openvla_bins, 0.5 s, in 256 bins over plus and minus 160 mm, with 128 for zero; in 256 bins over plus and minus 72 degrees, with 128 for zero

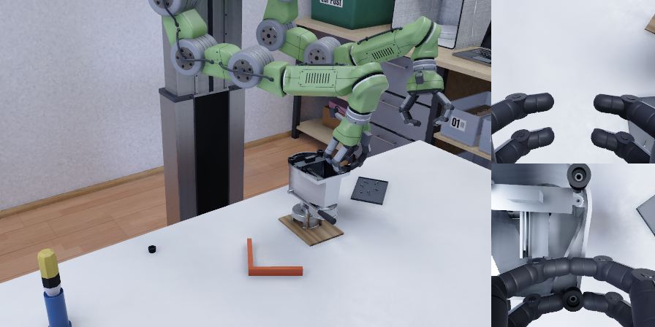R 251 10 1412, -13 80 59, 82 -24 52, 0, tips 18 -8 130, 18 3 130, -18 15 130, -18 -16 129. L 491 -100 1476, 4 100 1, -87 3 50, 34, tips 18 25 131, 18 -25 130, -18 -25 130, -18 25 130. Base. Camera 1597, 1 -89 -45

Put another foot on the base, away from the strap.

128 128 128 128 128 128 56 128 113 131 128 149 132 128 141 132 128 116 132 128 128 128 128 128 128 69 128 128 128 128 128 128 128 128 128 128 128 128 128 128 128
